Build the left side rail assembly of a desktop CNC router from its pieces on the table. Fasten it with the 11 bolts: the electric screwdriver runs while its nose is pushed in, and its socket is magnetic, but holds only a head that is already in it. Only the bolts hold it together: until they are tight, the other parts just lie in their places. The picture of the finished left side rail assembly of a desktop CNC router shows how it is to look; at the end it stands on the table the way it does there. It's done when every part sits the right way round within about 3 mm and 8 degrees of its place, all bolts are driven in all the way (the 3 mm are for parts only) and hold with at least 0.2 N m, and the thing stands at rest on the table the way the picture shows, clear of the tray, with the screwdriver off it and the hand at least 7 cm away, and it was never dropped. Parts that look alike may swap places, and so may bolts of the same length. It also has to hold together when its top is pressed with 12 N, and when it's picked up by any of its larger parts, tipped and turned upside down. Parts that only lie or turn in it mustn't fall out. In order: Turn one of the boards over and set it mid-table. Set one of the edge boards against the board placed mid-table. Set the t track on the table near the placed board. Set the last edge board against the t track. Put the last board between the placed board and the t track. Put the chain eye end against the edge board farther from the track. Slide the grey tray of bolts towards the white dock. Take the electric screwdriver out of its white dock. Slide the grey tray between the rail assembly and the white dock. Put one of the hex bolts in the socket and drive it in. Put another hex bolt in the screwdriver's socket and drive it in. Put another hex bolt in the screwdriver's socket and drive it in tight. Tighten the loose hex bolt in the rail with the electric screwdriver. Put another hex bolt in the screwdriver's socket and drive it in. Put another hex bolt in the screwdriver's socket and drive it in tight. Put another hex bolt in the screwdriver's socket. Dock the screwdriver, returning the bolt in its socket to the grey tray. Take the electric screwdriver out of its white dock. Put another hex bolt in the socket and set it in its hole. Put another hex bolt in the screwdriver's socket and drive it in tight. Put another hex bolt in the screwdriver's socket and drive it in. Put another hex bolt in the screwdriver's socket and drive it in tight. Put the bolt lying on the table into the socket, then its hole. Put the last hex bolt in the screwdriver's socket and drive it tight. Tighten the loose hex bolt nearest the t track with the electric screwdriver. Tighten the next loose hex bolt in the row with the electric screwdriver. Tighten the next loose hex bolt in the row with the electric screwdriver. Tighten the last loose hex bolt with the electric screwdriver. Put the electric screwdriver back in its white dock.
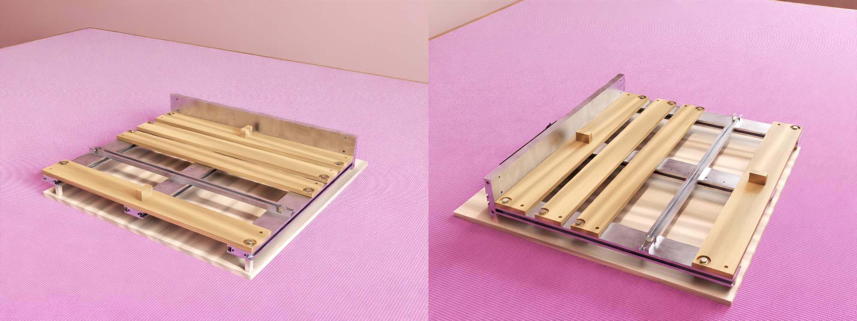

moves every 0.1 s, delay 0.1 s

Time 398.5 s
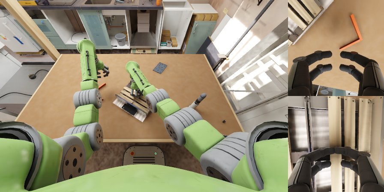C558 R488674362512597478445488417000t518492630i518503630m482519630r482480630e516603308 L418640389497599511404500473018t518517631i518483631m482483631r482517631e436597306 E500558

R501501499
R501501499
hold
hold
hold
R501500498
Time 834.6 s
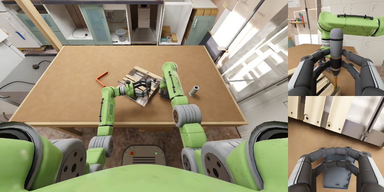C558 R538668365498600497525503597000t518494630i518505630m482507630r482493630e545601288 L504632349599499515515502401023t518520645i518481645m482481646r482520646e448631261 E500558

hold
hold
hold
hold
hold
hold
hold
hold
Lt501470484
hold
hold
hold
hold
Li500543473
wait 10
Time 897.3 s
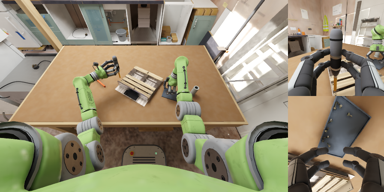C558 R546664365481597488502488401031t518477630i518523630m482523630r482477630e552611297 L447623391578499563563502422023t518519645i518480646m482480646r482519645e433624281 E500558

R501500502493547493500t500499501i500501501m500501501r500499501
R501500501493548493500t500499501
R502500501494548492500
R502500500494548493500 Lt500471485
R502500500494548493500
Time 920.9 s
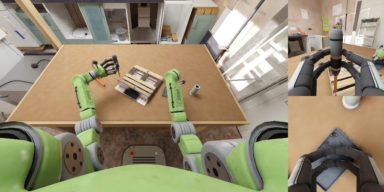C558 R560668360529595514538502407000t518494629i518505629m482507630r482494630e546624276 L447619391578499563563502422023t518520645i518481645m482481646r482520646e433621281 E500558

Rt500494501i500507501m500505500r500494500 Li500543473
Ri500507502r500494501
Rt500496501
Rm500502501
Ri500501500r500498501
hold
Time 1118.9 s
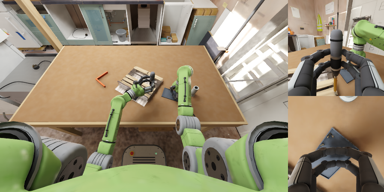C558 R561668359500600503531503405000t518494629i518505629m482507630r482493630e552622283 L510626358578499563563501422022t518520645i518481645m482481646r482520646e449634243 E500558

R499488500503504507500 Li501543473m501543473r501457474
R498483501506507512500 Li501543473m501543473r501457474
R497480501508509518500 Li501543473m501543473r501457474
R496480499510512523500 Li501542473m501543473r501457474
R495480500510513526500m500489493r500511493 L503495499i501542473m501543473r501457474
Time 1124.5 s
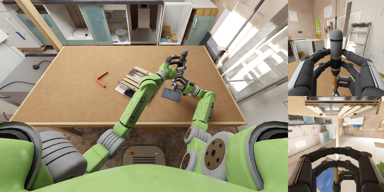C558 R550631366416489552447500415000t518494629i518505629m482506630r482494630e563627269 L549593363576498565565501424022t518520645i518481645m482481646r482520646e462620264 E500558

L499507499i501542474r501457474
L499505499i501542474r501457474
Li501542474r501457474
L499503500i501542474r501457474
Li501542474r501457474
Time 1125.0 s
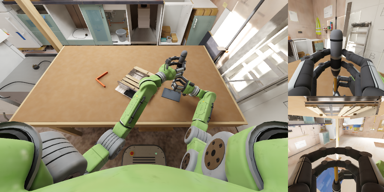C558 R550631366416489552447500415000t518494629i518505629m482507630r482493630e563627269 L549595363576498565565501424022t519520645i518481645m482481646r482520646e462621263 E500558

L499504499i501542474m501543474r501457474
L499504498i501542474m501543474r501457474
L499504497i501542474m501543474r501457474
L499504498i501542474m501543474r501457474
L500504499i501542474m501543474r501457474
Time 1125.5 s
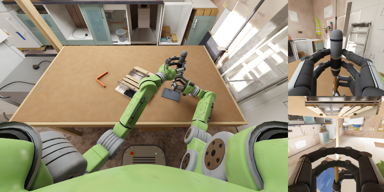C558 R550631366416489552447500415000t518494629i518505629m482507630r482493630e563627269 L549595363576498565565501424022t519520645i518481645m482481646r482520646e462621263 E500558

L500505500i501542474m501543474r501457474
Li501542474m501543474r501457474
L499504500i501542474m501543474r501457474
L499502499i501542474m501543474r501457474
L499501498i501542474m501543474r501457474
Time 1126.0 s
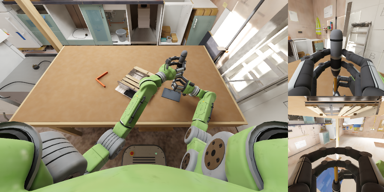C558 R550631366416489552447500415000t518494629i518505629m482507630r482493630e563627269 L549595363576498565565501424022t519520645i518481645m482481646r482520646e462621264 E500558

L499499499i501542474m501543474r501457474
L499499499i501542474m501543474r501457474
L499500499i501542474m501543474r501457474
Li501542474m501543474r501457474
Li501542474m501543474r501457474
Li501542474m501543474r501457474
Li501542474m501543474r501457474
Li501542474m501543474r501457474
Rt500504497i500492495m500491494r500509494 Li501542474m501543474r501457474
Rt500503498i500494496m500492495r500508495 Li501542474m501543474r501457474
R499500499i500495497m500494496r500506496 Li501542474m501543474r501457474
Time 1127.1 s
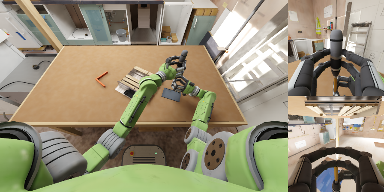C558 R550631366416489552447500415000t518494629i518505629m482507630r482493630e563627269 L549594363576498565565501424022t519520645i518481645m482481646r482520646e462620264 E500558

R499502498t500502499i500496498m500495497r500506497 Li501542474m501543474r501457474
R499505498r500505497 Li501542474m501543474r501457474
R499509498i500497498m500496497 Li501542474m501543474r501457474
R499513499t500502499i500497498r500504497 Li501542474m501543474r501457474
R499515500i500497499m500496498r500504498 Li501542474m501543474r501457474
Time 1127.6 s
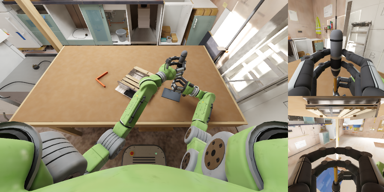C558 R550634366416489552447500415000t518494629i518506629m482507630r482493630e563628269 L549595363576499565565501424022t518520645i518481645m482481646r482520646e462621264 E500558

R498511500 Li501542474m501543474r501457474
Li501542474m501543474r501457474
Li501542474m501543474r501457474
R499499498 Li501542474m501543474r501457474
Li501542474m501543474r501457474
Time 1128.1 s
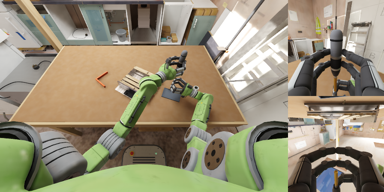C558 R549638367416489552447500415000t518493630i518506630m482507630r482493630e564628270 L549595363576498565565501424022t518520645i518481645m482481646r482520646e462621264 E500558

Ri500497498m500497498 Li501542474m501543474r501457474
Li501542474m501543474r501457474
Rr500503498 Li501542474m501543474r501457474
Li501542474m501543474r501457474
R499499499 Li501542474m501543474r501457474
Li501542474m501543474r501457474
Li501542474m501543474r501457474
Li501542474m501543474r501457474
Li501542474m501543474r501457474
Li501542474m501543474r501457474
Li501542474m501543474r501457474
Li501542474m501543474r501457474
Li501542474m501543474r501457474
Li501542474m501543474r501457474
Li501542474m501543474r501457474
Li501542474m501543474r501457474
Li501542474m501543474r501457474
Li501542474m501543474r501457474
Li501542474m501543474r501457474
Li501542474m501543474r501457474
Li501542474m501543474r501457474
Li501542474m501543474r501457474
Li501542474m501543474r501457474
Li501542474m501543474r501457474
L498498499i501542474m501543474r501457474
L498495500500505500500i501542474m501543473r501457474
L498492500500512500500i501542474m501543473r501457474
L498488501500520500500i501542474m501543474r501457474
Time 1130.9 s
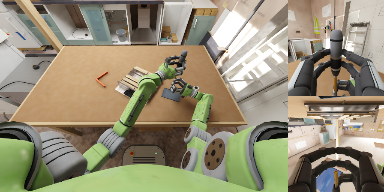C558 R550638367416489552447500415000t518493630i518506630m482507630r482493630e564628270 L549594364579499561561501421022t518520645i518481645m482481646r482520646e462621265 E500558

L498486501500524500500i501542474m501543474r501457474
L497486501501522500500i501542474m501543474r501457474
L498489501501517500500i501542474m501543473r501457474
L499493500500509500500i501542474m501543473r501457474
L499496498500503500500i501542474m501543473r501457474
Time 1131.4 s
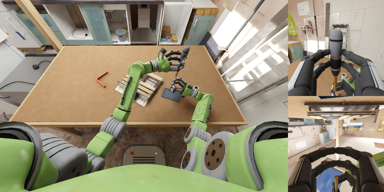C558 R550638366416489552447500415000t518493630i518506630m482507630r482493630e564628269 L549588364595498530530502405022t518520645i518481645m482481646r482520646e464617278 E500558

Li501542474m501543474r501457474
Li501542474m501543474r501457474
Li501542474m501543473r501457474
Li501542474m501543473r501457474
R499498499i500496498m500495497r500505497 Li501542474m501543473r501457474
R499495498t500503498i500495497m500494496r500506496 Li501542474m501543474r501457474
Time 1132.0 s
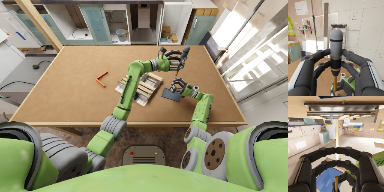C558 R550638366416489552447500415000t518493630i518506630m482507630r482493630e564628270 L549588364596499529529502404022t518520645i518481645m482481646r482520646e464617280 E500558

R500491498i500494497 Li501542474m501543474r501457474
R500488498 Li501542474m501543473r501457474
R499486498 Li501542474m501543473r501457474
R499488498 Li501542474m501543473r501457474
R499490499e501494501 Li501542474m501543473r501457473
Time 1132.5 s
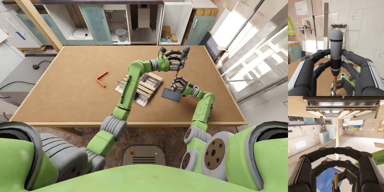C558 R550633366416489553447500415000t518494630i518505629m482507630r482493630e563628269 L549588364596499529529502404022t518520645i518481645m482481646r482520646e464617280 E500558

Li501542474m501543473r501457473
Li501542474m501543473r501457474
Li501542474m501543473r501457474
R499498499 Li501542474m501543473r501457473
Li501542474m501543473r501457473
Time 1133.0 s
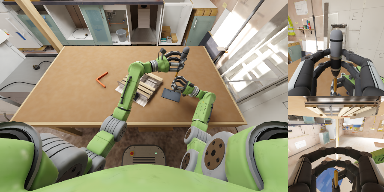C558 R550632366416489552447500415000t518494630i518505629m482507630r482493630e563628269 L549589364596499529529502404022t518520645i518481645m482481646r482520646e463617279 E500558

Li501542474m501543473r501457473
Li501542474m501543473r501457474
Li501542474m501543473r501457474
Li501542474m501543473r501457473
Li501542474m501543473r501457473
Li501542474m501543473r501457473
Li501542474m501543473r501457473
Li501542474m501543473r501457473
Li501542474m501543473r501457473
Li501542474m501543473r501457473
Li501542474m501543473r501457473
Li501542474m501543473r501457473
Li501542474m501543473r501457473
Li501542474m501543473r501457473
Li501542474m501543473r501457473
Li501542474m501543473r501457473
Li501542474m501543473r501457473
Li501542474m501543473r501457473
Li501542474m501543473r501457473
Li501542474m501543473r501457473
Li501542474m501543473r501457473
Li501542474m501543473r501457473
L499500499i501542474m501543473r501457473
L499503498i501542474m501543473r501457473
L499506497i501542474m501543473r501457473
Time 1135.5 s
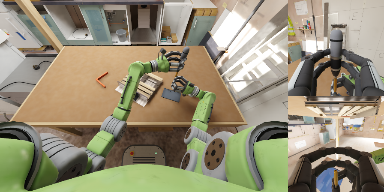C558 R550632366416489552447500415000t518494630i518505629m482507630r482493630e563628269 L549590364596499529529502404022t518520645i518481645m482481646r482520646e464617279 E500558

L500509497i501542474m501543473r501457473
L500509498i501542474m501543473r501457473
L500507499i501542474m501543473r501457473
L499505499i501542474m501543473r501457473
L499504498i501542474m501543473r501457473
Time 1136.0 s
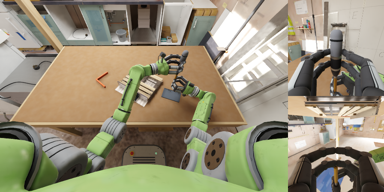C558 R550632366416489552447500415000t518494630i518505629m482507630r482493630e563628269 L549594364596499529529502404022t518520645i518481645m482481646r482520646e463619278 E500558

L499505498i501542474m501543473r501457473
L499506499i501542474m501543473r501457473
L498506499i501542474m501543473r501457473
L498505499i501542474m501542473r501457473
L499505499i501542474m501542473r501457473
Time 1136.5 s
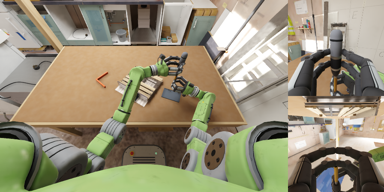C558 R550633366415489552447500415000t518494630i518505629m482507630r482493630e563628269 L549596364596498529529502404022t519520645i518481645m482481645r482520646e463620277 E500558

L499504499i501542474m501542473r501457473
Li501542475m501542474r501457474
L498504498i501542474m501542474r501457473
L498504498i501542474m501542474r501457473
Lt499470484i501542474m501542474r501457474
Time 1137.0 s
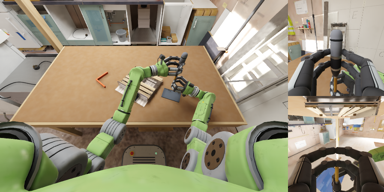C558 R550633366416489552447500415000t518494630i518505629m482507630r482493630e563628269 L549597363596498529529502404022t519520645i518481645m482481645r482520646e463620277 E500558

L500503499i501542474m501542474r501457474
Li501542474m501542474r501457474
Li501542474m501542474r501457474
Rt500502499i500497498m500496498r500504498 L500503499i501542474m501542474r501457474
Li501542474m501542474r501457474
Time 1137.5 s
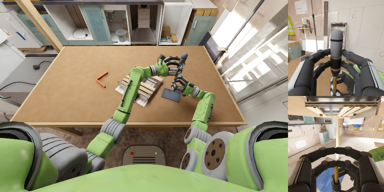C558 R550632366416489552447500415000t518493630i518505629m482506629r482494629e563628269 L549597364596498529529502404022t518520645i518482645m482481645r482520646e463620277 E500558

L499502499i501542474m501542474r501457474
L498500499i501542474m501542474r501457474
L499498499i501542474m501542474r501457474
L499497499i501542474m501542474r501457474
Li501542474m501542474r501457474
Li501542474m501542474r501457474
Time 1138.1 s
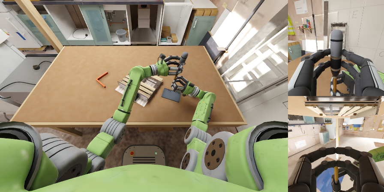C558 R550632366416489552447500415000t518493630i518506630m482506629r482494629e563628269 L549596364596499529529502404022t518520645i518482645m482481645r482520646e463620278 E500558

Li501542474m501542474r501457474
Li501542474m501542474r501457474
Li501542474m501542474r501457474
Li501542474m501542474r501457474
Li501542474m501542474r501457474
Li501542474m501542474r501457474
Li501542474m501542474r501457474
R499500499 Li501542474m501542474r501457474
R498503499 Li501542474m501542474r501457474
R498507499 Lt501470484i501542474m501542474r501457474
R498510499m500497498 Li501542474m501542474r501457474
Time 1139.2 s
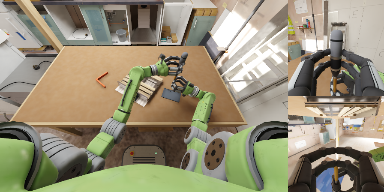C558 R550633366416489552447500415000t518493630i518506630m482506629r482493630e563628269 L549596364596499529529502404022t518520645i518482645m482481645r482520646e463620278 E500558

R499512499m500497498r500504498 Li501542474m501542474r501457474
R499513499i500497499m500497499r500503499 Li501542474m501542474
R499508499 Li501542474m501542474
Li501542474m501542474
Rt500502499 Li501542474m501542474
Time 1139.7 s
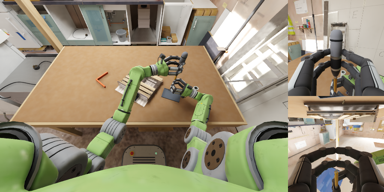C558 R549639366416489552447500415000t518493630i518506630m482506630r482494630e564629270 L549596364596499529529502404022t519520645i518481645m482481645r482520646e463620277 E500558

Li501542474m501542474
Li501542474m501542474
Li501542474m501542474
Li501542474m501542474
Li501542474m501542474
Li501542474m501542474
Li501542474m501542474
Li501542474m501542474
Li501542474m501542474
Li501542474m501542474r501457473
Li501542474m501542474r501457473
Li501542474m501542474
Li501542474m501542474
Li501542474m501542474
Li501542474m501542474
Li501542474m501542474
Li501542474m501542474
Li501542474m501542474
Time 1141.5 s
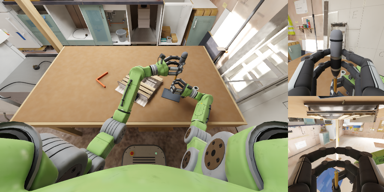C558 R549639366416489552447500415000t518493630i518506630m482506630r482494630e563629270 L549596364596499529529502404022t519520645i518481645m482481645r482520646e463620278 E500558

Li501542474m501542474r501457473
Li501542474m501542474r501457473
Li501542474m501542474r501457473
Li501542474m501542474r501457473
Li501542474m501542474r501457473
Li501542474m501542474r501457473
Li501542474m501542474r501457473
Li501542474m501542474r501457473
Li501542474m501542474r501457473
Li501542474m501542474r501457473
Li501542474m501542474r501457473
Li501542474m501542474r501457473
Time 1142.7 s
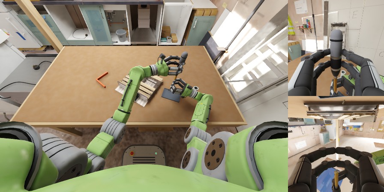C558 R549639366416489552447500415000t518493630i518506630m482506630r482494630e563629270 L549596364596499529529502404022t519520645i518481645m482481645r482520646e463620278 E500558

Li501542474m501542474r501457473
Li501542474m501542474r501457473
Li501542474m501542474r501457473
Li501542474m501542474r501457473
Li501542474m501542474r501457473
Li501542474m501542474r501457473
Li501542474m501542474r501457473
Li501542474m501542474r501457473
Li501542474m501542474r501457473
R501500497 L495500500i501542474m501542474r501457473
R505500495 L488502502500499500500i501542474m501542474r501457473
R509500493500499498500 L476505507500497500500i501542474m501542474r501457473
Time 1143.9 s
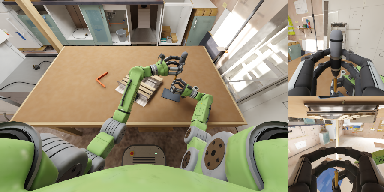C558 R550639366416489552447500415000t518493630i518506630m482506630r482494630e564629269 L548596364596499529529502404022t519520645i518481645m482481645r482520646e463620278 E500558

R513500492499499496500 L465508512500496499500i501542474m501542474r501457473
R511498495499498491500t500499500i500500499m500500499r500500499 L459510514500496499500i501542474m501542474r501457473
R505496499498496485500t500491501i500509500m500509501r500491501 L456511515500495500500i501542474m501542474r501457473
R498496503497494478500t500484502i500517501m500517501r500483501 L453512516500494500500i501542474m501542474r501457473
R494500505497493474500t500484501i500518501m500518501r500482501 L452512516500494500500i501542474m501542474r501457473
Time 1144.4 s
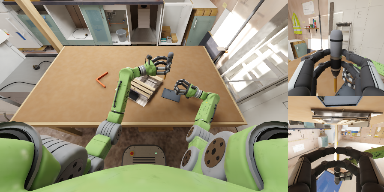C558 R555639364413502550450505413001t518491630i518507630m482507629r482493629e566627270 L530601371593498536536501407022t519520645i518481645m482481645r482520646e457622276 E500558

R495505505497491472500 L452513516500495500500i501542474m501542474r501457473
R497509503496490471500 L452514516501495500500i501542474m501542474r501457473
R497512501496489472500t500499499i500502500 L452513517501494500500i501542474m501542474r501457473
R497512500496488472500 L453511519500494500500i501542474m501542474r501457473
R497513500495487473500 L453510518500494499500i501542474m501542474r501457473
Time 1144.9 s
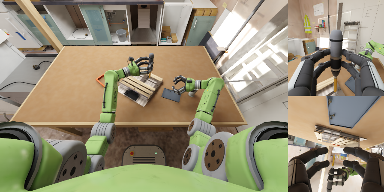C558 R553645365419548534472519406034t518475631i518525631m482525630r482475630e567621278 L505609380589498545545502411022t519520645i518481645m482481645r482520646e450625276 E500558

R497513501495486473500 L452511516500495500500i501542474m501542474r501457473
R496514501494485474500 L452513517500495500500i501542474m501542474r501457473
R496514501493485475500 L453513518500494500500i501542474m501542474r501457473
R496515502492485475500 L454514518500494500500i501542474m501542474r501457473
R496515502492484476500 L455514519500494500500i501542474m501542474r501457473
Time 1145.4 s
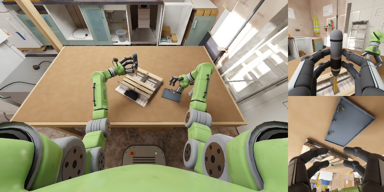C558 R552654365446584508507514401034t518475630i518525631m482525630r482475630e562615289 L479616391584498554554502416022t519520645i518481645m482481645r482520646e442624281 E500558

R497515502493486479500 L457514518500494500500i501542474m501542474r501457473
R497515501494489483500 L459513517500494500500i501542474m501542474r501457473
R498512499496492489500 L467513513500495500500i501542474m501542474r501457473
R499509498498496495500 L479514507i501542474m501542474r501457473
R500505498500499498500 L490511502i501542474m501542474r501457473
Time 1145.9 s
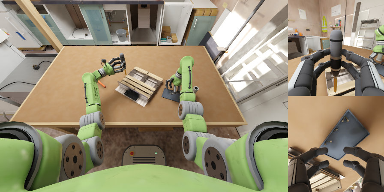C558 R552664365478597487532494405034t518475630i518525631m482525630r482475630e555612298 L457624400579497562562501421022t519520645i518481645m482481645r482520646e435621288 E500558

L497507499500499500500i501542474m501542474r501457473
L500503498i501542474m501542475r501457473
Li501542474m501542475r501457473
Li501542474m501542474r501457473
Li501542474m501542474r501457473
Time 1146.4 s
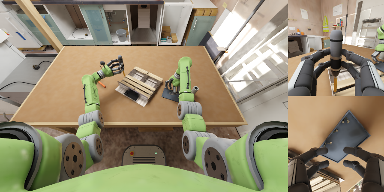C558 R551665365480597486533494406034t518475630i518525631m482525630r482475630e555613298 L454629401578497562563501422022t519519645i518481645m482481645r482520646e433622289 E500558

Li501542474m501542474r501457473
Li501542474m501542474r501457473
Li501542474m501542474r501457473
Li501542474m501542474r501457473
Li501542474m501542474r501457473
Li501542474m501542474r501457473
Li501542474m501542474r501457473
Li501542474m501542474r501457473
Li501542474m501542474r501457473
Li501542474m501542474r501457473
Li501542474m501542474r501457473
Li501542474m501542474r501457473
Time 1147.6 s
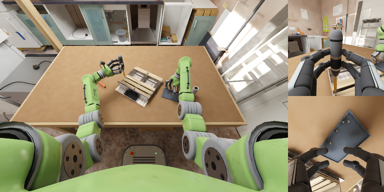C558 R551665365480597486532494406034t518475630i518525631m482525630r482475630e555613298 L454629401578497563563501422022t519519645i518481645m482481645r482520646e433622289 E500558

Li501542474m501542474r501457473
Li501542474m501542474r501457473
Lt499470484i501542474m501542474r501457473
Li501542474m501542474r501457473
Li501542474m501542474r501457473
Li501542474m501542474r501457473
Li501542474m501542474r501457473
Li501542474m501542474r501457473
